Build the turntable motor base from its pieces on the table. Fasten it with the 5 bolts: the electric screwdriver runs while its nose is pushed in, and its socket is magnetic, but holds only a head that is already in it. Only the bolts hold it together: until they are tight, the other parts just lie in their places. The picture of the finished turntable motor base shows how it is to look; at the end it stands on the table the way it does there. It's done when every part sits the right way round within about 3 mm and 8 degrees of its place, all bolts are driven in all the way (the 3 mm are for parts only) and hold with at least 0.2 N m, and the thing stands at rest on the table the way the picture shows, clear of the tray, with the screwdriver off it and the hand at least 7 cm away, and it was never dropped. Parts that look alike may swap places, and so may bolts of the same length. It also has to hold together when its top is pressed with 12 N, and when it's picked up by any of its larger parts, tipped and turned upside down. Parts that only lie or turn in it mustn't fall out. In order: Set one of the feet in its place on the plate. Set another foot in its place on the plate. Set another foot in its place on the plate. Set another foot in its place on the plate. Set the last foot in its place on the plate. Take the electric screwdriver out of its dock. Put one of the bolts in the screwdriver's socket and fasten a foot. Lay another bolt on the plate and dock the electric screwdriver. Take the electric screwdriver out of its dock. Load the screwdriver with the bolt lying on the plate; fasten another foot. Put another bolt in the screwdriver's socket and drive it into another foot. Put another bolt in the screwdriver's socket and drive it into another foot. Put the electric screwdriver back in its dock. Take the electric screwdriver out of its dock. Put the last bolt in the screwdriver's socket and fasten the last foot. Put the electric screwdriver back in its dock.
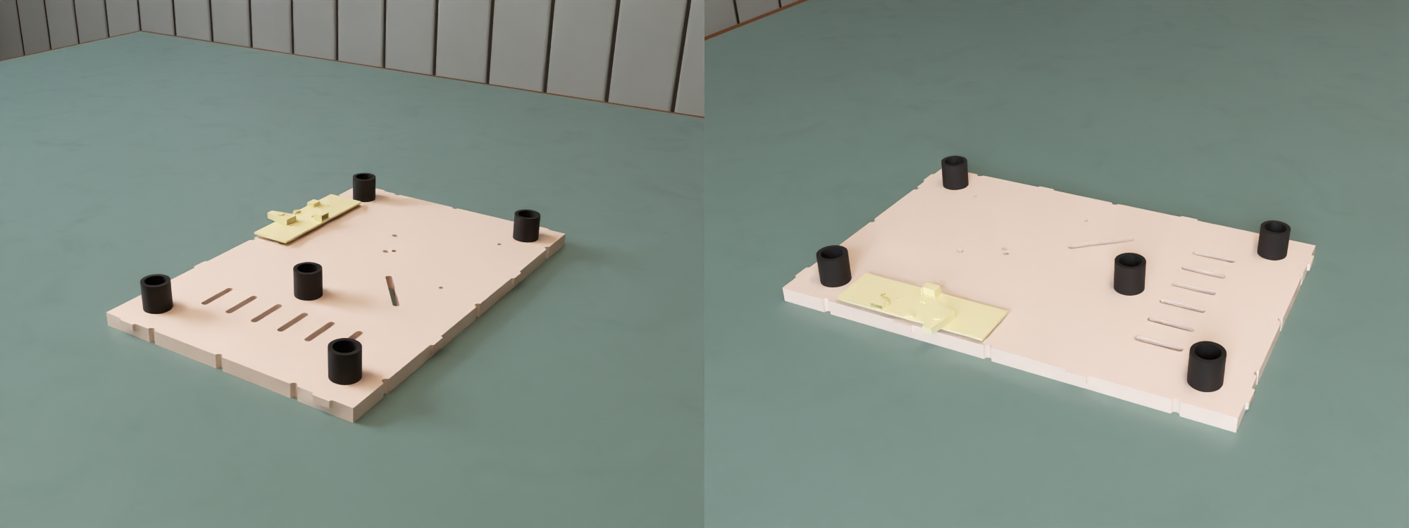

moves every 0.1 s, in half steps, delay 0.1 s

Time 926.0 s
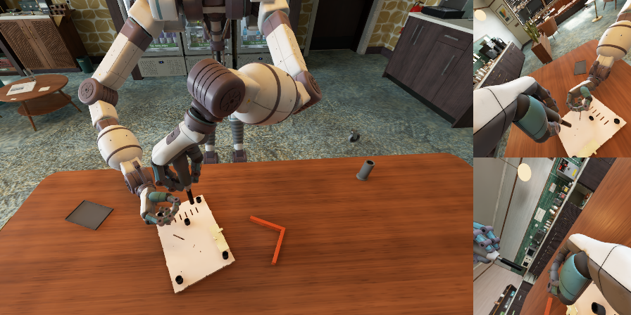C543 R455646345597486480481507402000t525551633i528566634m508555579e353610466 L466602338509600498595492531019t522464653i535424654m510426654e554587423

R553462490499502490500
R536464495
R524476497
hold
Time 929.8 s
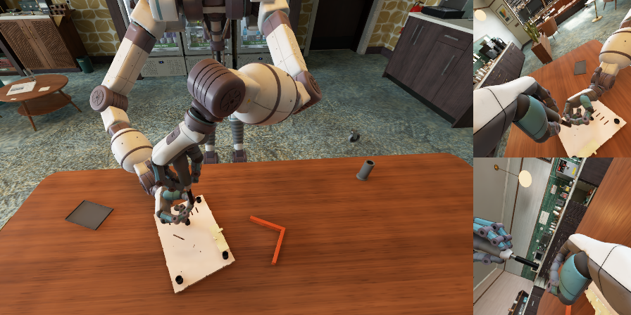C543 R465639342595479479480507402000t525551633i528565634m508555579e358614465 L466602338509600498595492531019t522464653i535424654m510426654e554587423

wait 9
Lt508466487
hold
hold
hold
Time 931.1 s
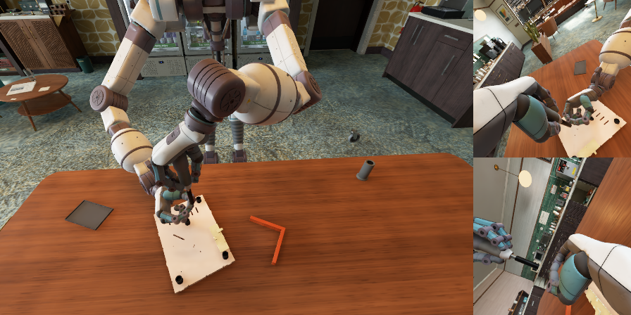C543 R465639342595479479480507402000t525551633i528565634m508555579e358614465 L466602338509600498595492531019t523464653i535423655m510426654e554587423

hold
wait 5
Lt506467488
hold
hold
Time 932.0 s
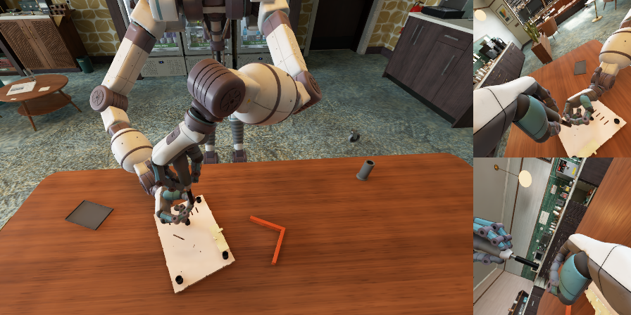C543 R465639342595479479480507402000t525551633i528565634m508555579e358614465 L466602338509600498595492531019t523464653i535423655m510426654e554587423

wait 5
Rt500509494
L497502507498500500500
L492510515496500501500
L489514522494500501500
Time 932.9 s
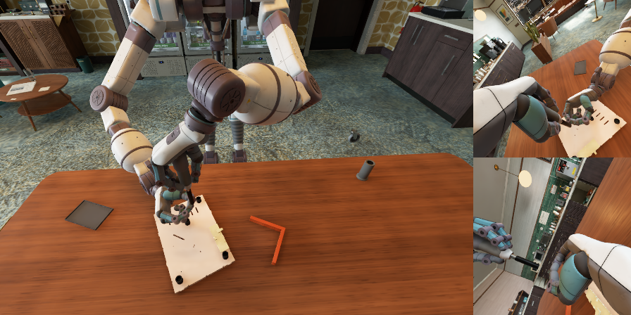C543 R465639342595479479480507402000t524551633i528566634m508555579e358614465 L466602339509600497595493532019t523464653i535423655m510426654e555588424

L489514522492500501500
L492512515
L495512509
L498506502500502500500
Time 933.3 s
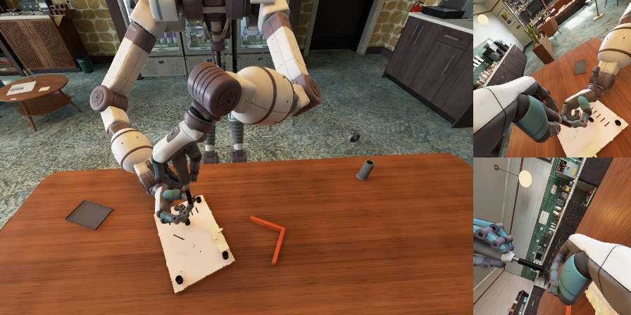C543 R465639342596479479480507402000t524551633i528566634m508555579e358614465 L464605342508599493595494532019t523464653i535423655m510426654e556592427

hold
Lm499508497
hold
hold
Rt501509494 Lt506467487m500509496
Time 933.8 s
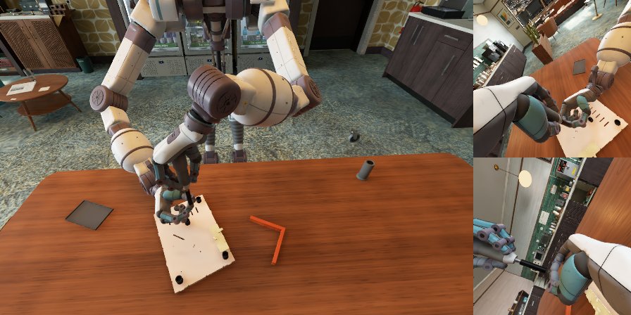C543 R465639342595479479480507402000t524551633i528566634m508555579e358614465 L464606342508599493595494531019t523464653i535423655m509426654e556592427

hold
hold
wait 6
Ri501496498
hold
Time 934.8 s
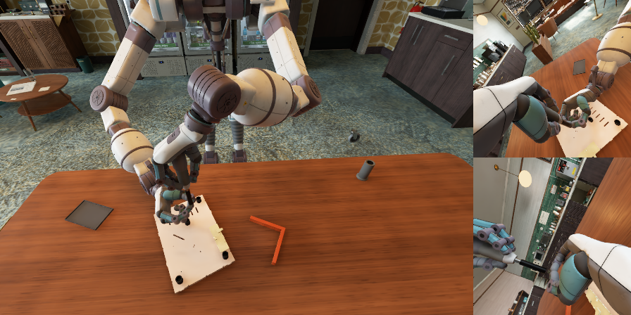C543 R465639342595479479480507402000t524551633i528566634m508555579e358614465 L464606342508599493595494531019t523464653i535423655m510426654e556592427

L500498500
L500500498
hold
L498502500
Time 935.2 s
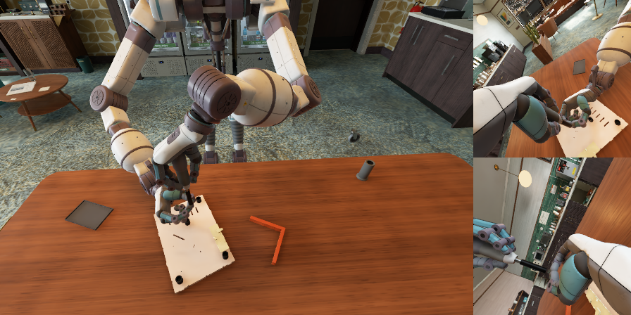C543 R465639342595479479480507402000t524551632i528566634m508555579e358614465 L464606342508599493595494531019t523464653i535423655m510426654e556592427

L498502502
L498502502
L500502500
L500502500
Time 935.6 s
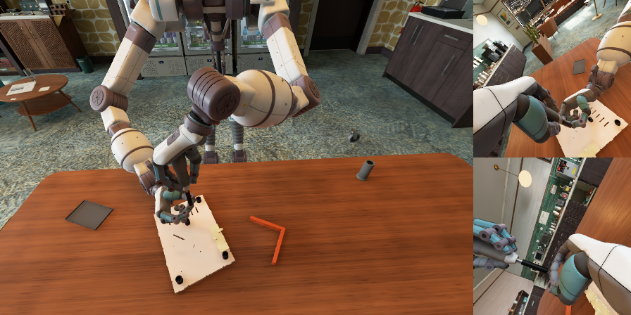C543 R465639342595479479480507402000t524551632i528566634m508555579e358614465 L464607342508599493595494531019t523464653i535423655m510426654e556592427

L500502500
R500498500t502509494 L500498500
hold
Lt507467488
